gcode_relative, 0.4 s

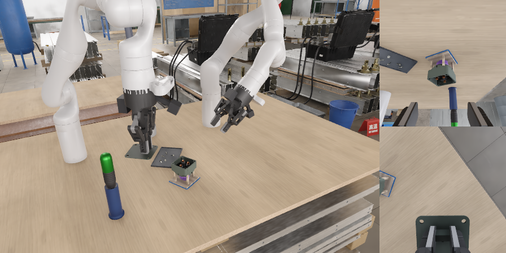R 579 -165 274, 0 0 -100, 78 -62 0, 17. L 425 152 188, 1 -70 -71, 100 1 0, 60. Camera 1184 -330 605, -82 39 -43, 45 89 -3

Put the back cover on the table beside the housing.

T1 G91 G1 X8.0 Y88.6 Z-16.7 A-0.1 B0.1 C-12.5 S0.0
